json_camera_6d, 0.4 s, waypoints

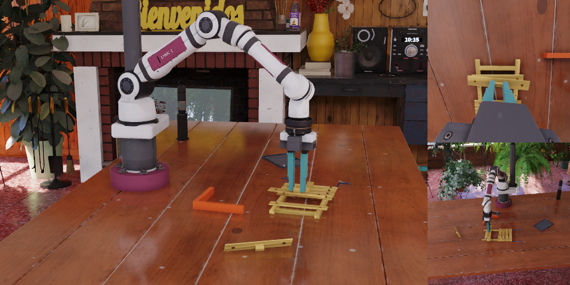R 208 109 1504, 1 98 22, -91 -8 40, 17. Camera 514, -1 -97 -23
{"arm": {"position": [0.208, 0.109, 1.504], "rotation": [-0.411, 0.201, -0.889, -0.911, -0.079, 0.404], "gripper": 0.017}}

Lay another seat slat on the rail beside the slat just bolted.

{"arm": {"position": [0.229, 0.115, 1.556], "rotation": [-0.327, 0.221, -0.919, -0.945, -0.057, 0.323], "gripper": 0.014}}
